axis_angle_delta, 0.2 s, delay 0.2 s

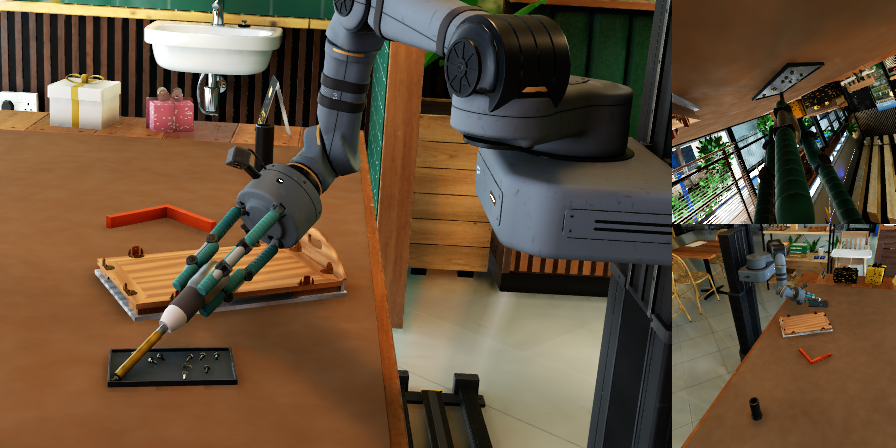R 489 0 78, 51 72 -47, -86 42 -30, 37. Base. Camera 337 1227 528, -1 -96 -28, -100 -1 6

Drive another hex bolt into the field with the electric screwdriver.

position: 0.1 0.2 0.0; rotation: 0.53 0.72 -0.46 7.1; gripper: 2.0
base: 0.0 0.0 0.0
